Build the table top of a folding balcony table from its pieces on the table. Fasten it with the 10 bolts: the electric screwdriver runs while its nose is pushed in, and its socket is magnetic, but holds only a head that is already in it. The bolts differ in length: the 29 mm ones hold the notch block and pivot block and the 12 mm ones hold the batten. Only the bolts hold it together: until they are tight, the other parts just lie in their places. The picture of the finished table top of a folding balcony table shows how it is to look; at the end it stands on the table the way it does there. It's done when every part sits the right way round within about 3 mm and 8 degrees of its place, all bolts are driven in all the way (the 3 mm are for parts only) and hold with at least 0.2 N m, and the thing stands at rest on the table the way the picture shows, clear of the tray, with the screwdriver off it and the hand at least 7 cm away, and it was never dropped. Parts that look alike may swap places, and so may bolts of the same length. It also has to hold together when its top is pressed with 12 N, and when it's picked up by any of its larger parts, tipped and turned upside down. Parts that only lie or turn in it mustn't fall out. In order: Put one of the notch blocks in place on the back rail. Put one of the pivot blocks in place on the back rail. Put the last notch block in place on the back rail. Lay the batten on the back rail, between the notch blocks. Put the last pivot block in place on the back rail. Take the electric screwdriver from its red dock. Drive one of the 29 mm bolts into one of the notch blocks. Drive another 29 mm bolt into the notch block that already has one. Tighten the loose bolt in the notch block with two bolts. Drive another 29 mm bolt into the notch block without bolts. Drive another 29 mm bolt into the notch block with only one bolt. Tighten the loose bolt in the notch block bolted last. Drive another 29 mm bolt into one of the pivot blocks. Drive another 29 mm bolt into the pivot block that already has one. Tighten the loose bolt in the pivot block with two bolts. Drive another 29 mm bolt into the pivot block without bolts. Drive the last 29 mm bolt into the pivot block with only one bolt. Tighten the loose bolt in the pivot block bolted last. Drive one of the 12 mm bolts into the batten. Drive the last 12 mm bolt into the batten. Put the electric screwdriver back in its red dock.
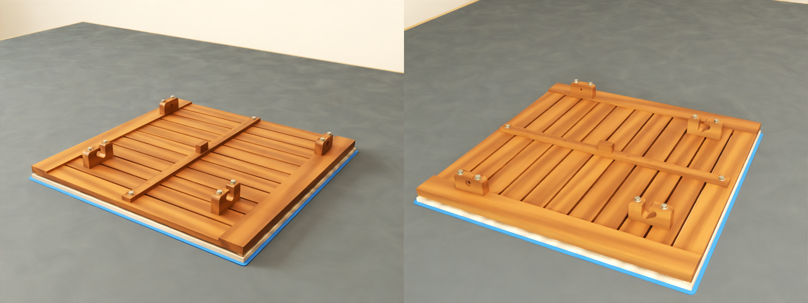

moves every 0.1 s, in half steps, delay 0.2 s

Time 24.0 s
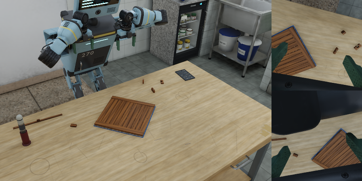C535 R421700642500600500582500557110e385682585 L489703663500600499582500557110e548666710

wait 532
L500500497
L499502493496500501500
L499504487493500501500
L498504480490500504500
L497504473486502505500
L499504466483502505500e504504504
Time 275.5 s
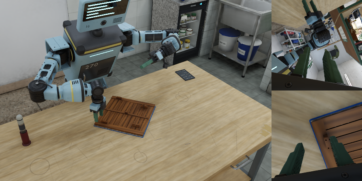C535 R446767557500600501552500586058e372711546 L516709606424541449511431428026e571699709

R439464453500574500500 L521528508473530443500e499484490
R435466454500576500500 L522526510475534445500
R435466454500574500500 L521528511476538446500
R436472455501574501500 L522534513480540448500
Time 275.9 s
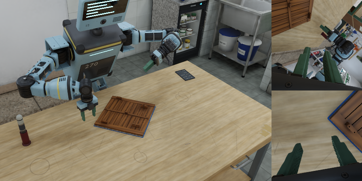C535 R435760548501600500586499552058e357705549 L520714608433559455470423444026e571696707

R445466453499574501500 L525524510480542451500
R442466456499574501500 L528526513483546451500
R436462458500574500500 L526528514484548452500
R432462457500574500500 L525526513487550453500e501488483
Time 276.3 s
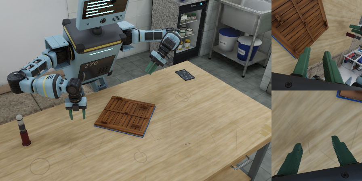C535 R421753539500600500600500498058e346702554 L525721611446576464428436472026e571696704

R432462451500574500500 L525526513490552456500
R435462451501574501500 L523524514492554459500
R436462453500574500500 L523522514495556459500
R436466455500574500500 L526524514497558460500
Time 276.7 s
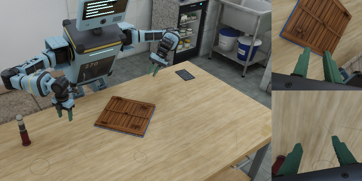C535 R405743528500600501579500439058e337700559 L531727614464591477407467515026e571694700

R433466455500574500500 L526526514501558462500e498490480
R434464457500574500500e481494515 L527526516503560465500
R434462457499574501500 L526522514506562468500e498492477
R433466458500574503500 L525522516509558471500
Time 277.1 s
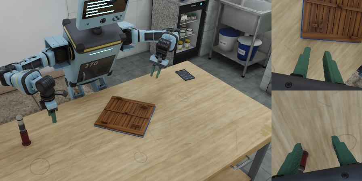C535 R393736519501600501541500409058e331698563 L536731617481597488414490550026e571693695

R432462457499574501500 L522510510509552474500
R432470457500574500500 L516516509510540481500
R433466455500574500500 L512510505508526488500
R435466454499576501500 L507506502503514495500
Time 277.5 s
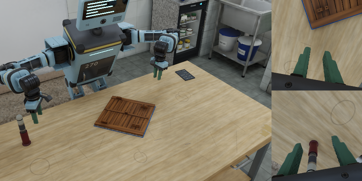C535 R378729509501600500486501401058e329697565 L541735619497600498438500579026e570692691

R439466453499574501500
R444468456500568500500
R450474462500564500500
R462482472499548501500
